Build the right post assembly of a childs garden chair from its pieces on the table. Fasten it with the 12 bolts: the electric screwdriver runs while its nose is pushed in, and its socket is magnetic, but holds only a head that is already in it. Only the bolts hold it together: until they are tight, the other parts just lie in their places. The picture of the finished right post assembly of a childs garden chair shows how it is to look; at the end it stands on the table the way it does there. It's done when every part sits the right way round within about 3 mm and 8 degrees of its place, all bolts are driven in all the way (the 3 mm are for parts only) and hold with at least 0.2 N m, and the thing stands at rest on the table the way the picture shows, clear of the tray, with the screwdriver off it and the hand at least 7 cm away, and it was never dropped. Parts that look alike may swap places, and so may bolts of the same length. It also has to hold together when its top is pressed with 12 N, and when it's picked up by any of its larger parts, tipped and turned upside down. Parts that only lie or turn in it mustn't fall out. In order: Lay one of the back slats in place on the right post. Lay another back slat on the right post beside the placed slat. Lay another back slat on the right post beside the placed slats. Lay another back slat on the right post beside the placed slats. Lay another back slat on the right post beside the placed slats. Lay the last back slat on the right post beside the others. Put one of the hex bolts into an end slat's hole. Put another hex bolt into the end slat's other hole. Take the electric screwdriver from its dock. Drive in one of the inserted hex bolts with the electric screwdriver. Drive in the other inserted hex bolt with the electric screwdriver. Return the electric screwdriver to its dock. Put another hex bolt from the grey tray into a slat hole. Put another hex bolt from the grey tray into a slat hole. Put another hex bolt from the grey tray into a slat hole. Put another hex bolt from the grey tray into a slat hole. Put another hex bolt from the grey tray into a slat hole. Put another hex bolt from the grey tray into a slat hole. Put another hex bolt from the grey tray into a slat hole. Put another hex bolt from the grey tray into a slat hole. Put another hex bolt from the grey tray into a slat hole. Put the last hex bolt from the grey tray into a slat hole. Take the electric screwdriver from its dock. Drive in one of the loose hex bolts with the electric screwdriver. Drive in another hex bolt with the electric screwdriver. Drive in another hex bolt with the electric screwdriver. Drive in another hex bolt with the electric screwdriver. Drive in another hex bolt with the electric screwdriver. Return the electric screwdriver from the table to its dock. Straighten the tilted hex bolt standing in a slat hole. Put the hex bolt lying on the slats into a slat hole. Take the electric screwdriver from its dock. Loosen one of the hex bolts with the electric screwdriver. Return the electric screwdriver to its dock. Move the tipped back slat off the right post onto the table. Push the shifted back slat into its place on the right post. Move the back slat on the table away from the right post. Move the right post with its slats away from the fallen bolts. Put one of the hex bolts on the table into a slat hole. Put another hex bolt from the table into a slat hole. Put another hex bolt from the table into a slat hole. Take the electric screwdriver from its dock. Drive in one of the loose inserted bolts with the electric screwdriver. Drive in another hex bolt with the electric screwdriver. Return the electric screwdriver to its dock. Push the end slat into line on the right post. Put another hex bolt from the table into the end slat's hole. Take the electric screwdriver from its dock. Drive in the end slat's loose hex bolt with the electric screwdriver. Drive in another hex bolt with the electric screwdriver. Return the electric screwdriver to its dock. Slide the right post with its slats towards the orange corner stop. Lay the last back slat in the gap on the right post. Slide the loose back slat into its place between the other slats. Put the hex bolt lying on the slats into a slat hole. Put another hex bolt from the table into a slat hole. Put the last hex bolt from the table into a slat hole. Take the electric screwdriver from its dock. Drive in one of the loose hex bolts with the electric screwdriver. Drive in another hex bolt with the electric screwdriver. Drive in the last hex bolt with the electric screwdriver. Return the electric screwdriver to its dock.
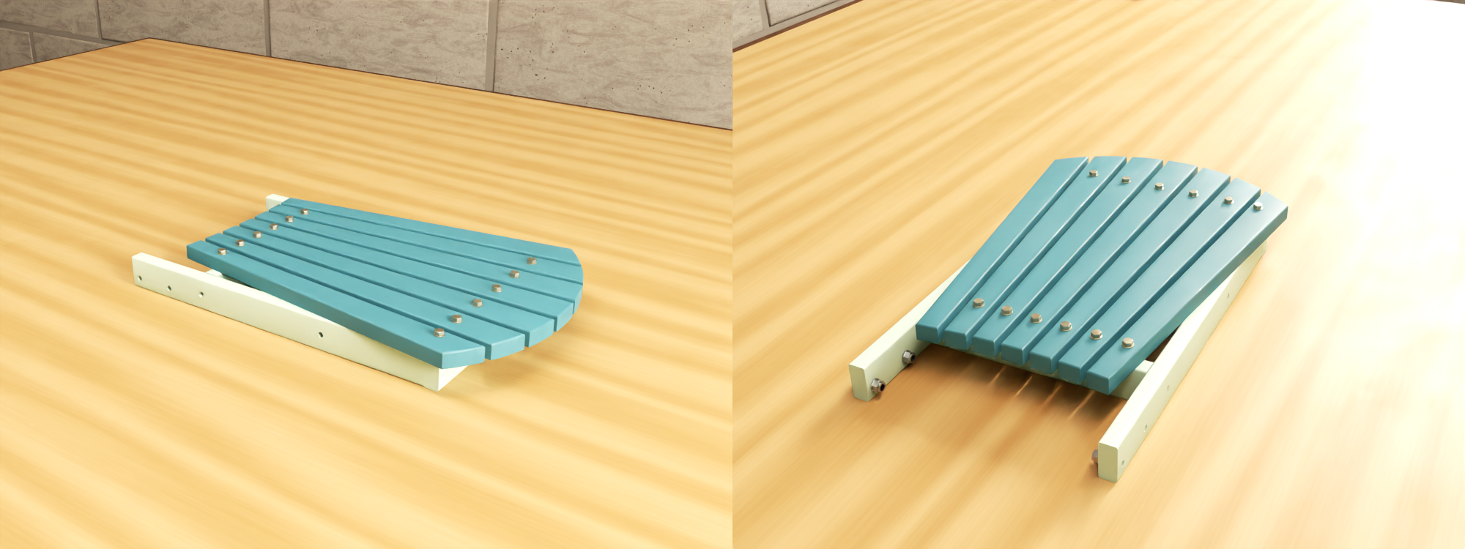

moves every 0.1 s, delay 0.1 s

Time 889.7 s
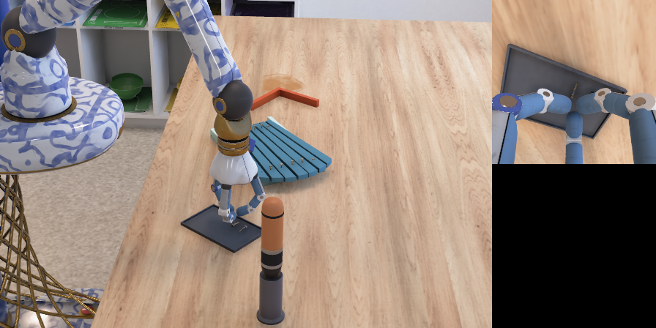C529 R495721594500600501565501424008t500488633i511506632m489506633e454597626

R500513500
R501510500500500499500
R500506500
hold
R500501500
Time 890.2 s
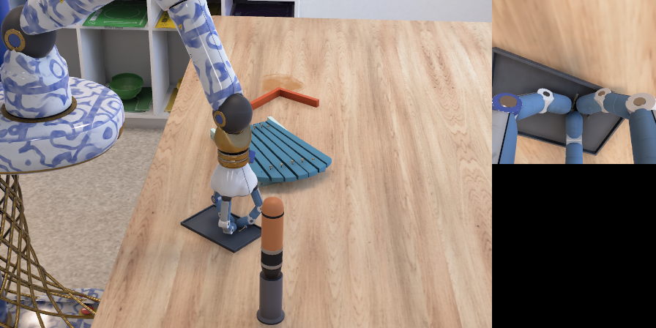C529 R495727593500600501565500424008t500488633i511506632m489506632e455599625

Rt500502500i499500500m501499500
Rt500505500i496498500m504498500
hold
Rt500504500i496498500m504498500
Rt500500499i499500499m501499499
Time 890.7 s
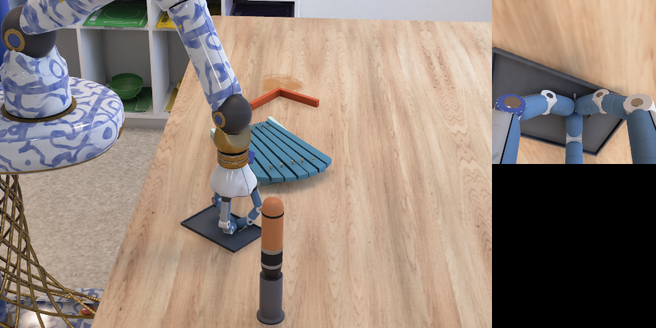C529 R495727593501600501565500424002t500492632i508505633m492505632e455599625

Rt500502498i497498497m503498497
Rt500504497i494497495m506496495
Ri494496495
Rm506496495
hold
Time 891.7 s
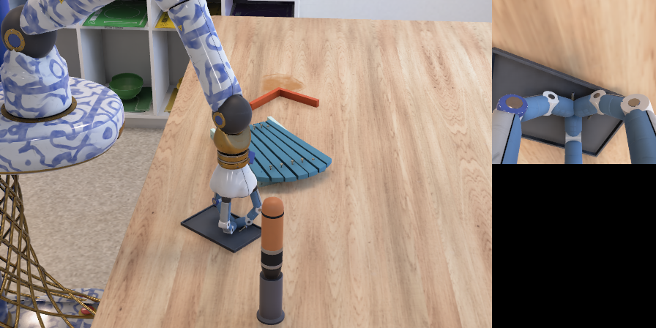C529 R495727593500600501565500424000t500493632i507503631m493503631e455600625

Rt500503497
hold
Rt500502499i499499500m503499499
R500497500t500502499
R499490500i500499501
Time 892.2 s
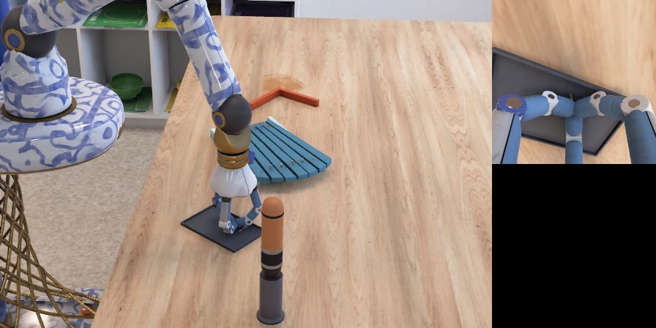C529 R495727593501600501565500424000t500493632i506504630m493504631e455600625

R500482501t500502498i500499500
R501473503
R504468509
R510465517
R516470527500496500500t500503497m501498498
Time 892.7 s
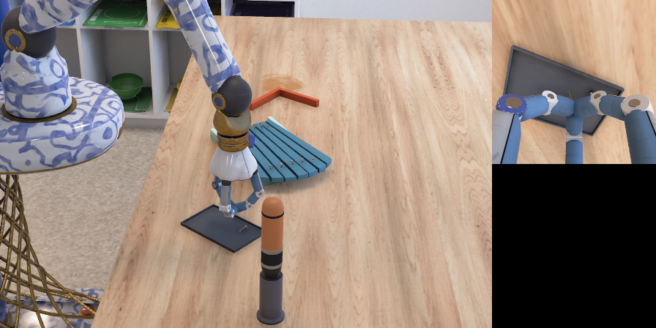C529 R496714596501600501565500424000t500492632i506504631m494504631e451591630

R521481538499489500500
R525491545497483500500
R527496549497481500500
R527498548497481499500
R526500547497481499500
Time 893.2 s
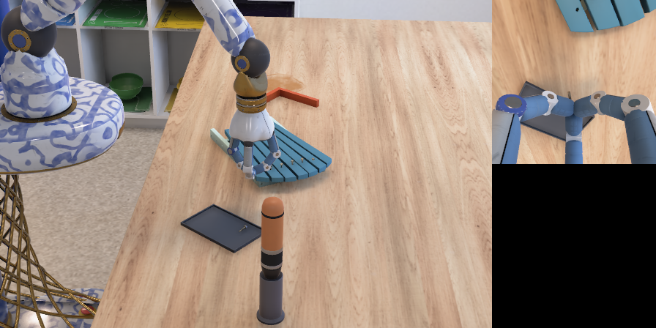C529 R506707618502600497581497442000t500492632i506504631m493504631e451588644

R526500548497481499500
R526500548497481500500i500499501
R526500548497482500500
R526500547497482500500
R524500546497482500500
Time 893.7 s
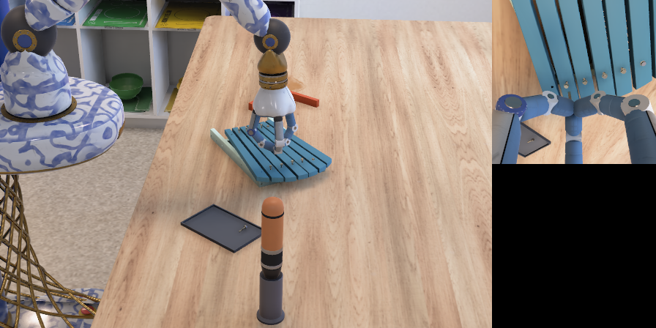C529 R519707643504600493596494472000t500492632i506504631m493503631e455592657

R523500542497483499500i501499501
R520502538497485500500
R518504533497487500500
R515507529498490500500
R512510524
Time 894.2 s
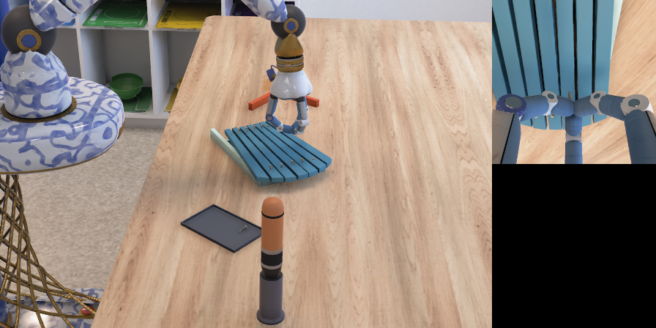C529 R529708664506599488600494500000t500493632i506503631m493503631e459599667

R509513518m502499499
R506514511
R503512505
R501506501
R501501500500499499500t500503497
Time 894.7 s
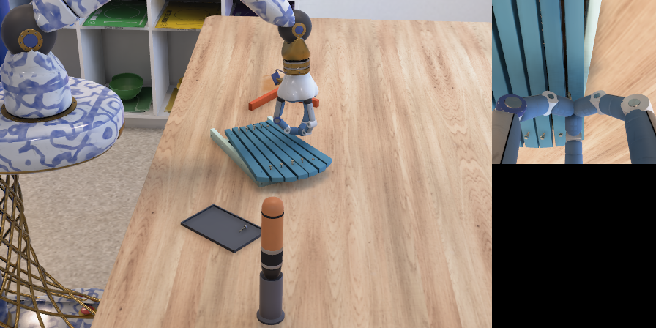C529 R532714671507599488600494502000t500493632i507503631m493503631e461605670

R500500500t500504497i500498500m502498498
R500500500500500500500i499498500m503498498
Rm502498498
hold
Rt500504497m503498498
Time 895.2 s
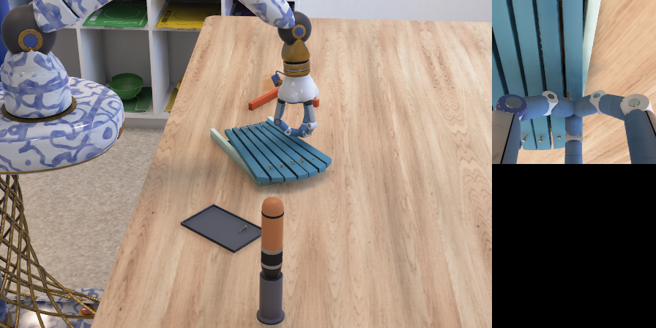C529 R532715671507599488600493503000t500493632i507503631m493503631e461605670

hold
hold
Rm502498498
hold
hold
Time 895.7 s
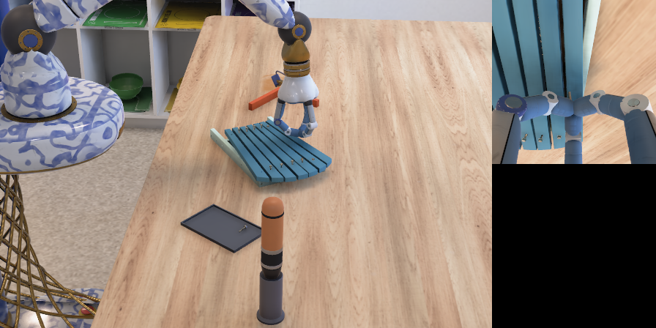C529 R532715671507599488600493502000t500493632i507503631m493503631e461605670

hold
Rm503498498
hold
hold
hold
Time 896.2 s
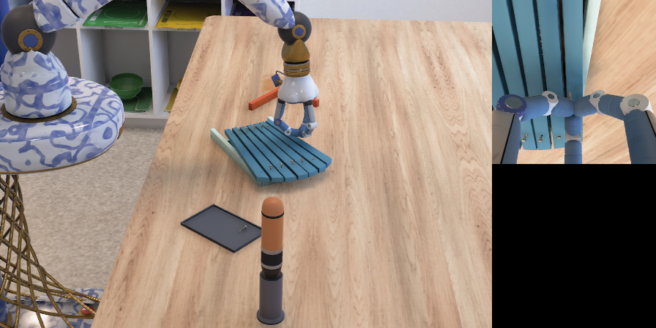C529 R532715671507599488600493502000t500493632i506503631m493503631e461605670

hold
Ri500499500
hold
hold
hold
hold
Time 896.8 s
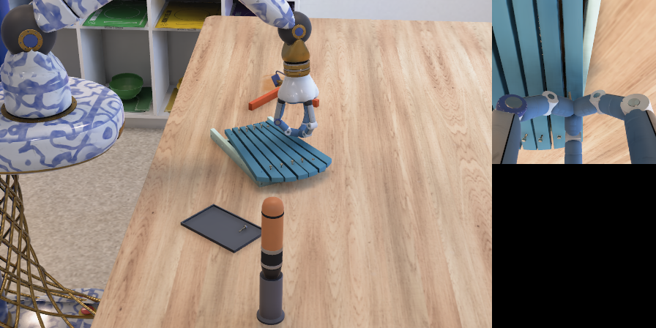C529 R532715671507599488600493502000t500493632i507503631m493503631e461605670

hold
Ri499500500
hold
Rm503499498
hold
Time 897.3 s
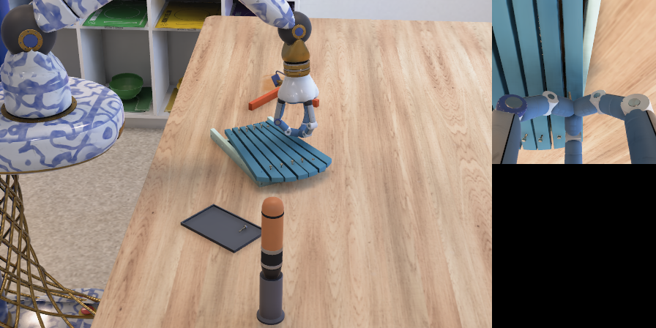C529 R532715671507599488600493502000t500493632i507503631m493503631e461605670

hold
hold
hold
hold
hold
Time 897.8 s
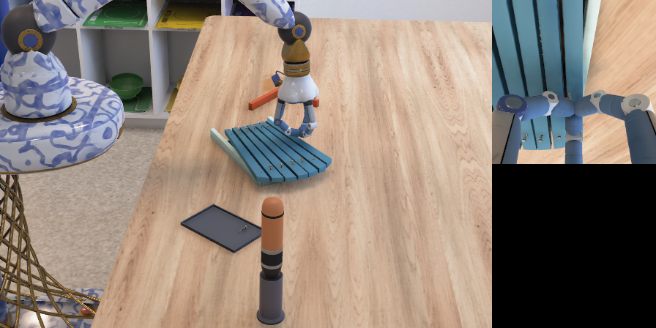C529 R532715671507599488600493502000t500493632i507503631m493503631e461605670

hold
hold
Rm502498498
R499500499500502500500
R498502499500507499500
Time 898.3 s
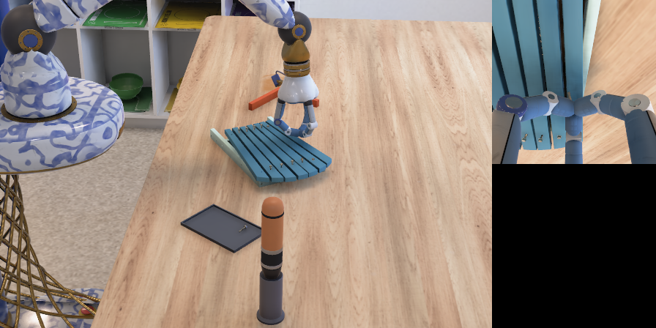C529 R532715671507599488600493502000t500493632i507503631m493503631e461605670

R497504499501510499500
R497504499501511499500
R497504499500509499500
R496504499
R497504499
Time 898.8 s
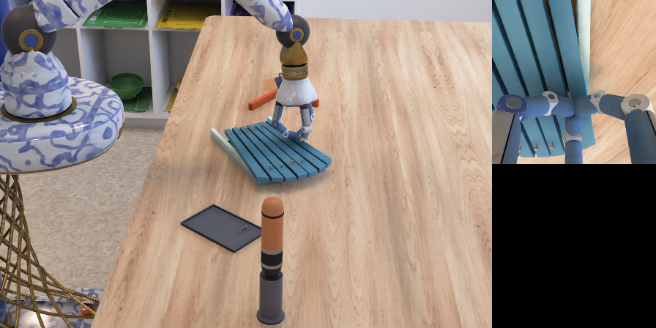C529 R530717670507599488599492486000t500493632i507503631m493503631e461606672

R499503499
R500503500
hold
Rt500502498m501499499
Rt500499500i499500500m501500500
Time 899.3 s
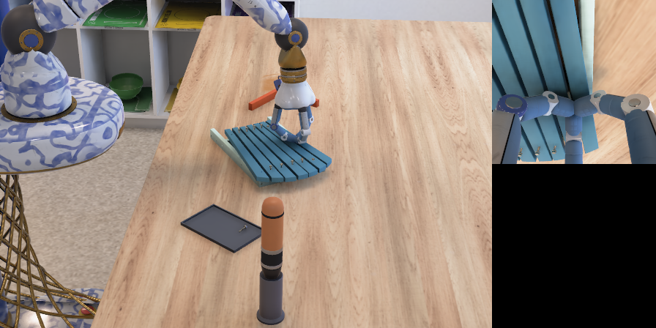C529 R530718670507599488599492486000t500493632i507503631m493503631e461606672

Ri501500500m499501500
Rt500498500i502501500m498501500
Rt500498500i503501500m497501500
Rt500497500i503502500m497501500
Rt500496500i503502500m497502500
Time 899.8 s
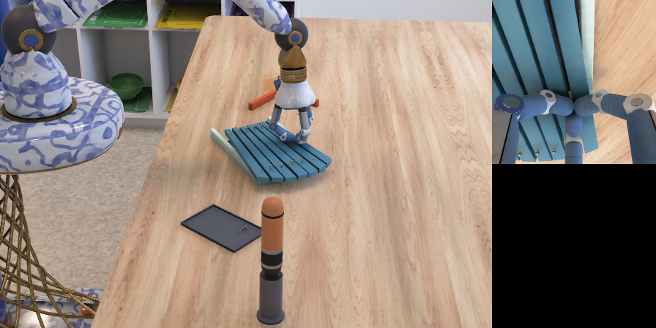C529 R530718670507599488599492486005t500490632i509505631m491505632e461606672

Ri502502501
Rt500498500i502501501m498502501
Ri501501501
R499500500504500502500i501501501
R498501501511500506500
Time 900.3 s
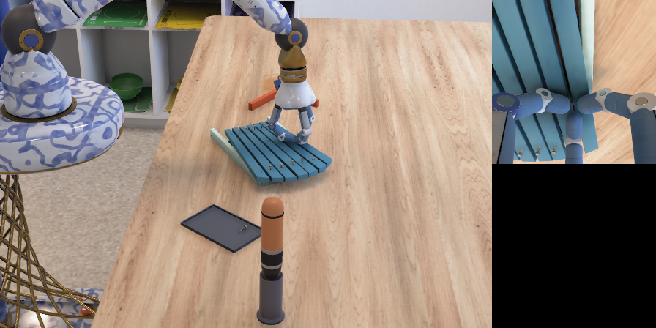C529 R530718670506599489599493486011t500487632i512507632m488507632e462606671

R498501500513510506500
R499501500508528503500
hold
R499500501500491500500
R499500499500464500500
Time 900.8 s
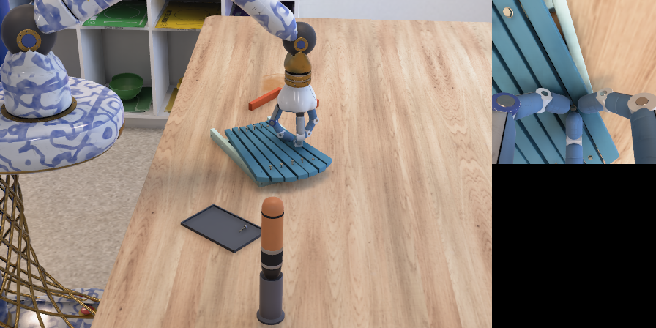C529 R529719671499600500595501470011t500487632i512507633m488507632e464608666

R500499499500454500500
R500499500500453500500
R500500500501453500500
R500500500501475500500
R500500500500512500500
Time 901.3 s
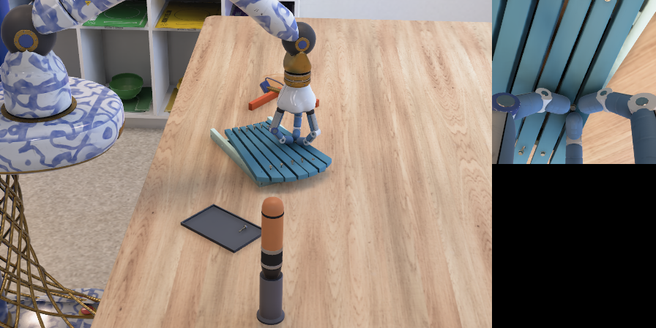C529 R529719671499600500591501541011t500487632i512507633m488507632e464607660

R500499501500533500500
R500499500500531500500
R500500499500519500500
R500500500500508500500
hold
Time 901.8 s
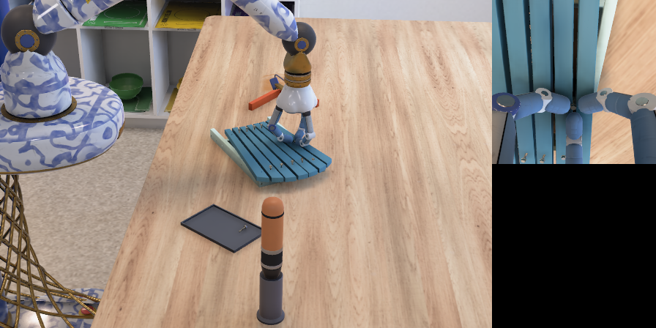C529 R529719671499600500600501503011t500487632i512507633m488507632e464607662

hold
Rt500502500i498498500m502499500
Rt500504500i496497500m504498500
Rt500504500
Rt500504501i495498500m504497500
Rt500504501i495498500m504497500
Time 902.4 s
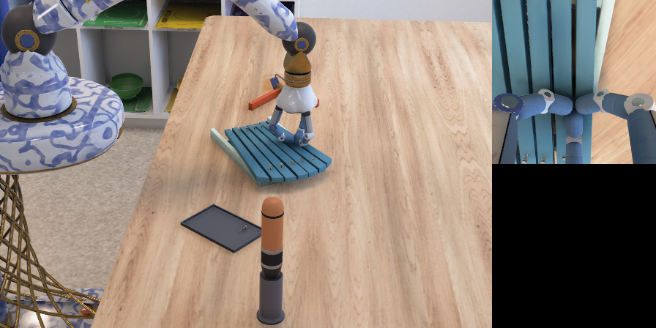C529 R529718671499600501600501503004t500490632i509505633m491505632e464607663

Rt500504500i495498500m504497500
Rt500501498i498499498m502499498
Rt500503496i495497495m505497495
hold
Rt500504497
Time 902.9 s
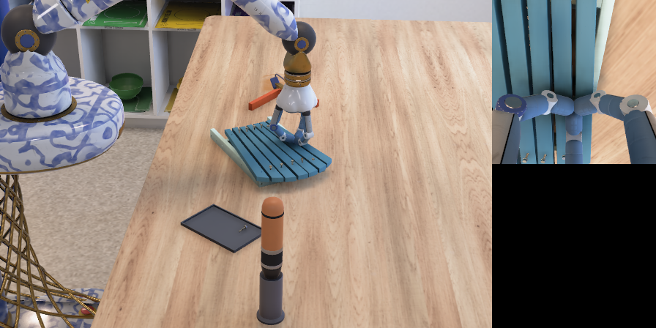C529 R529718671499600501600501503001t500491632i507504633m492504633e464607663

Rt500505497i494496495m506497495
R500498499i493496495m507496495
R500495499i493496494m507496494
R500491500
R500489500
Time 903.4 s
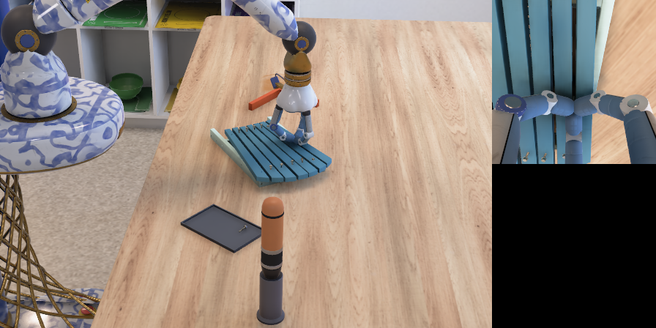C529 R529718670499600501600501503000t500492632i506504633m493504632e464607662

R499488500
R499487499
R497487496500501500500
R495489491500502500500
R491493483500503500500
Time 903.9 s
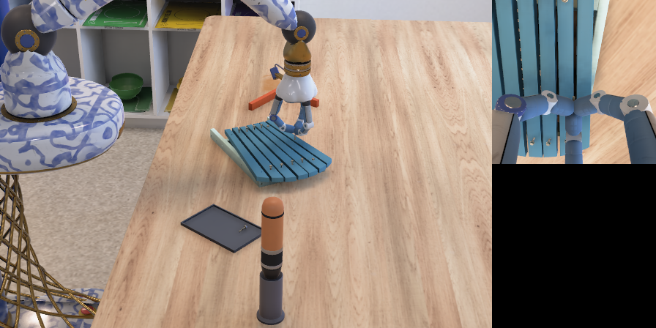C529 R529711670499600501600501502000t500492632i507504633m493504632e462603662

R486498476500504501500
R481500469500505501500
R478501465500506500500
R478500464500506500500
R479500466500506500500
